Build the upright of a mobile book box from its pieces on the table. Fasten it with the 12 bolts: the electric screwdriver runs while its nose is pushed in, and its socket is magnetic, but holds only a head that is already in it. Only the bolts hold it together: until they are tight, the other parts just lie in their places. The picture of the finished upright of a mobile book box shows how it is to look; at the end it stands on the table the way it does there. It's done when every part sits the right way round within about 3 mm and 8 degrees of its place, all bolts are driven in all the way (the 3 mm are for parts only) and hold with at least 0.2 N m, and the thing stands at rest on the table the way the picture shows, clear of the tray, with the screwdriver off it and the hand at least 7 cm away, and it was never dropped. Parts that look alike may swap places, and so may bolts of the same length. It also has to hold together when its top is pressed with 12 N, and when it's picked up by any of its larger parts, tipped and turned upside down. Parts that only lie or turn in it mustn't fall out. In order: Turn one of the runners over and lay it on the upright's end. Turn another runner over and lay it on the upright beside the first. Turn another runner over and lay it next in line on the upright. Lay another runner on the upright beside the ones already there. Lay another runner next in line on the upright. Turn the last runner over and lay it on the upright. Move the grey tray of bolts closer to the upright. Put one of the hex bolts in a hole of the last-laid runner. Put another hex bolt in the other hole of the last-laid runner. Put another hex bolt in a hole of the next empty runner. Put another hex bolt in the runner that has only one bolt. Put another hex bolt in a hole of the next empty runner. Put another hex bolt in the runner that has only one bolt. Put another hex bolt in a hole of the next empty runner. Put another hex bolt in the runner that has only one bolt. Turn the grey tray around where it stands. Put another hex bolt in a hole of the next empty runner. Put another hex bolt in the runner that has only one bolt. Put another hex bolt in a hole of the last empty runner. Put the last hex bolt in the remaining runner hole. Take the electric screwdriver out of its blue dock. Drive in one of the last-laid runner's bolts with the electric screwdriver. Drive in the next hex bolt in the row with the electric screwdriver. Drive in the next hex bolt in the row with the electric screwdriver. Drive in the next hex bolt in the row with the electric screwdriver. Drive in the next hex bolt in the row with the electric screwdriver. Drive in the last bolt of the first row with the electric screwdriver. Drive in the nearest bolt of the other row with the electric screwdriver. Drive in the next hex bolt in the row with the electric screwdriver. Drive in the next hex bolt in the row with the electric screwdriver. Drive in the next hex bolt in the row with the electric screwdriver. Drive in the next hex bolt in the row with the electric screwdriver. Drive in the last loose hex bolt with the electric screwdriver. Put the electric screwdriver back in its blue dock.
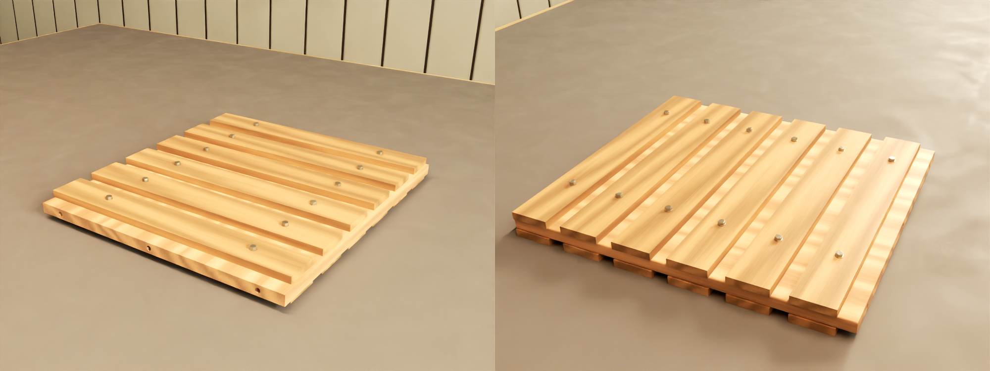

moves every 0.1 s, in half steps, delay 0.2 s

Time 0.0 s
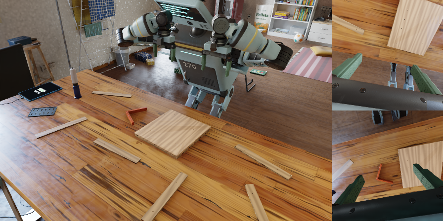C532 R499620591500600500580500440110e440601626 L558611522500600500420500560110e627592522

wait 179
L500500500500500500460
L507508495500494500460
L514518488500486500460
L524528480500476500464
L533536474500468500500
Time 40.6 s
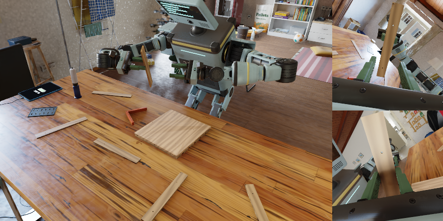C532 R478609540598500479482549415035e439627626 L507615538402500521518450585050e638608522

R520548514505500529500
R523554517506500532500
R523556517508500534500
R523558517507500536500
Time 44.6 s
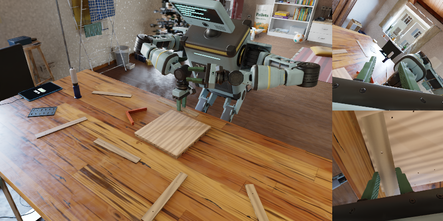C532 R527679550500600500436500423035e473605602 L530615526402500521518450585050e661608509

B496529500
B497526500
B497521500
B498515500
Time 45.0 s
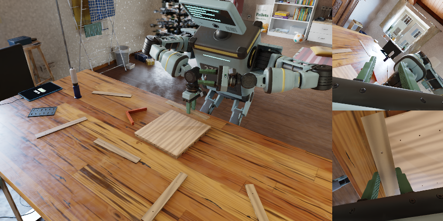C532 R540679543500600500436500423035e484605595 L543615519402500521518450585050e672608503

B499509500
hold
hold
hold
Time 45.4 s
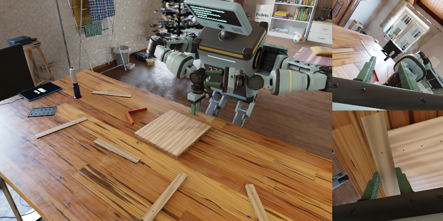C532 R543679541500600500436500423035e488605593 L546615517402500521518450585050e676608501

hold
hold
hold
hold
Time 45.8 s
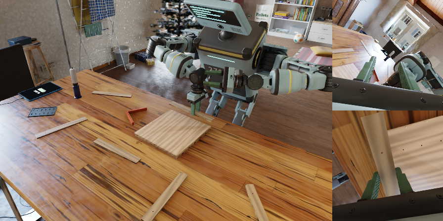C532 R542679542500600500436500423035e488605593 L546615517402500521518450585050e676608501

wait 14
R495512503
R488532508
R484548511
R481554513498498500500
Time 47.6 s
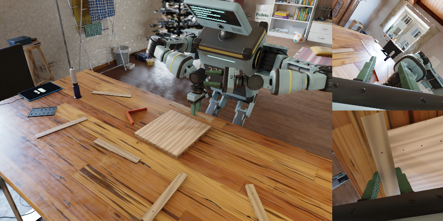C532 R542681542500600500436500423035e487606593 L546615517402500521518450585050e676608501

R486550512
R493538507
R498524502
R498514500
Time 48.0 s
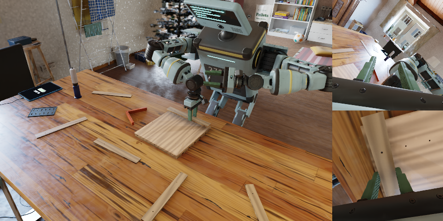C532 R538692545501600499437500422035e485612595 L546615517402500521518450585050e676608501

R500510500
R500506500
R498504498
hold
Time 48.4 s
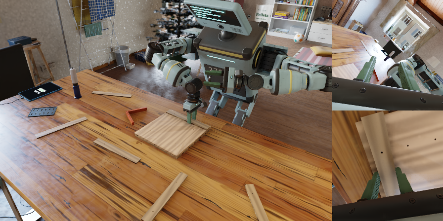C532 R538695545500600499437500422035e485614594 L546615517402500521518450585050e676608501

R498502498
R500502500
R502502500
R504502503
hold
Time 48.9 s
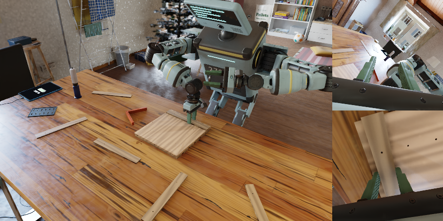C532 R538695545500600499437500422035e485614594 L546615517402500521518450585050e676608501

R500504500
hold
hold
hold
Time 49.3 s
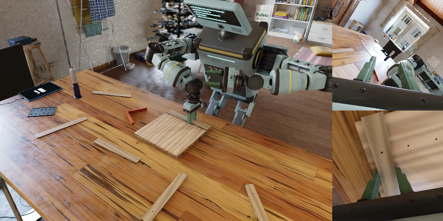C532 R538695545500600499437500422035e485614594 L546615517402500521518450585050e676608501

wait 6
R500504500500500500514
R500504500500500500506
hold
hold
R500500500
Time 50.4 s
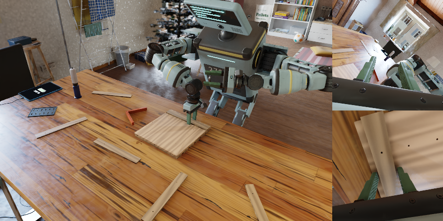C532 R538696545500600500437500422041e485614594 L546615517402500521518450585050e676608501

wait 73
R500498500
R500480500
R497456504500500500515
R483436515e483456525
R464430530500498500500
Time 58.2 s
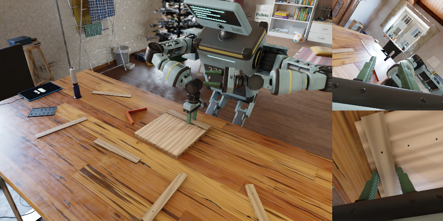C532 R538693545501600499437500422041e485612595 L546615517402500521518450585050e676608501

R443446544500492500500
R427472562502488500500
R421478564500488500500
R421480564502488500500
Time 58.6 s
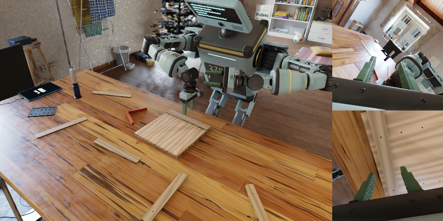C532 R527680554500600499441499419056e475604609 L546616517402500521518450585050e676607501

R419482564502488500500e460488596
R419482564502490500500
R419482564500490500500
R419482564500490500500
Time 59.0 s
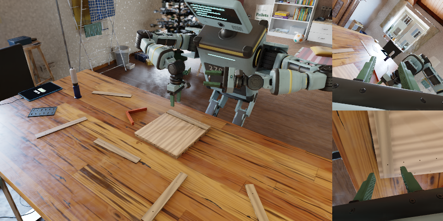C532 R509676568501600500448500415056e466602630 L546616517402500521518450585050e676608501

R418484566502490500500
R421482564502488502500
R421480562502488502500
R421480562502490500500e505508593
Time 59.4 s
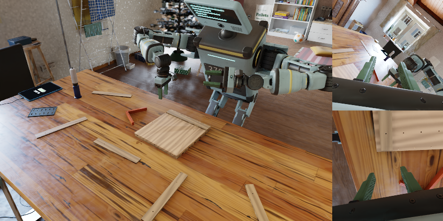C532 R494672581501600499454500411056e462604653 L546615517402500521518450585050e676608501

R421482564500490500500
R420482566500490500500
R419480564502490500500
R419482562502490500500
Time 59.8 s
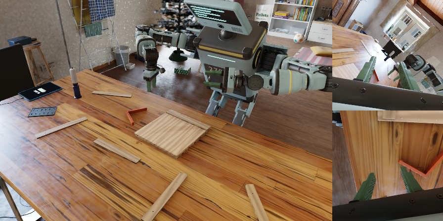C532 R476668595501600499462500408056e464608673 L546615517402500521518450585050e676608501

R421484562502490502500
R421482564502488502500
R421480564500488500500
R418480566500490500500
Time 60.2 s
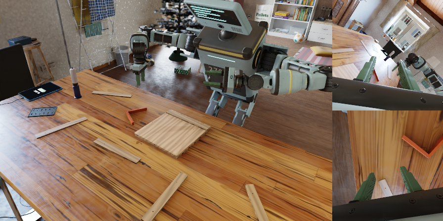C532 R459664608501600500469500405056e468612686 L546615517402500521518450585050e676608501

R421482562502490502500
R426484557502490502500
R438486547502492500500
R457490535500494500500
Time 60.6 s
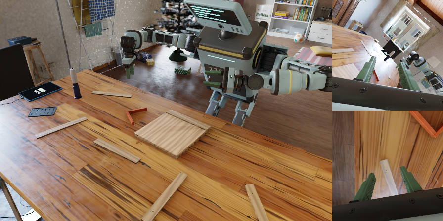C532 R440659624501600500478500402056e471615693 L546615517402500521518450585050e676608501

R478496518
R493500507
hold
hold
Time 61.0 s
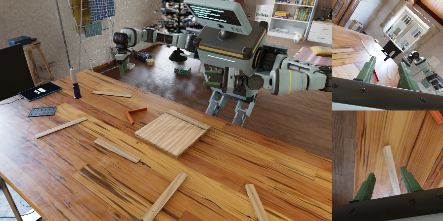C532 R434658629501600499481500402056e472615695 L546615517402500521518450585050e676608501

R500500500
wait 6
R498502500
R487514502
R475532503
R460552505
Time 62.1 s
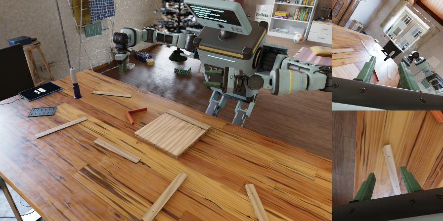C532 R433659629501600500481500402056e472615694 L546615517402500521518450585050e676608501

R449566509
R443572510
R441574509
R444574508
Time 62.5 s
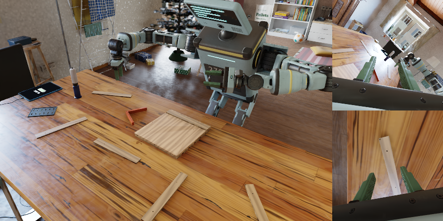C532 R421674631501600500481500402056e470616691 L546615517402500521518450585050e676608501

R450570505
R462564505
R475556503
R485550503
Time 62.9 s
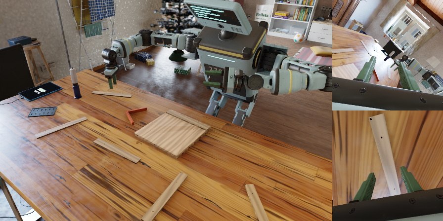C532 R411689632501600500481500402056e467618684 L546615517402500521518450585050e676608501

R492546500
R496536501e496502487
R498524500
R500516498500500502500
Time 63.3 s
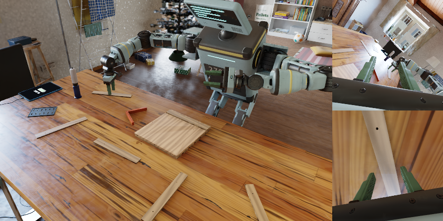C532 R410698632501600500481500402056e465620680 L546615517402500521518450585050e676608501

R502514500
hold
hold
hold
